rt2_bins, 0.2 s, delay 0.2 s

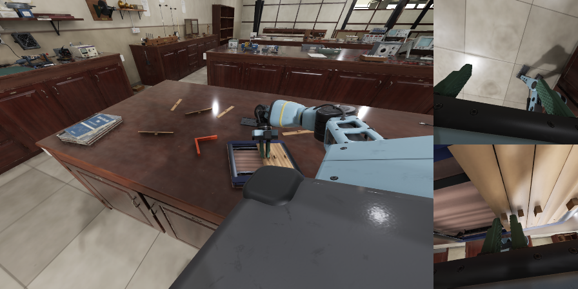R 330 -591 44, -44 48 -76, -73 -68 0, 16. L 245 525 154, 0 0 -100, 34 -94 0, 110. Base. Head -49 41. Camera 177 -64 540, 50 -57 -65, -75 -66 0

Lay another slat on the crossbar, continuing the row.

0 126 119 143 112 129 109 219 128 128 128 128 128 128 0 128 128 128 128 128
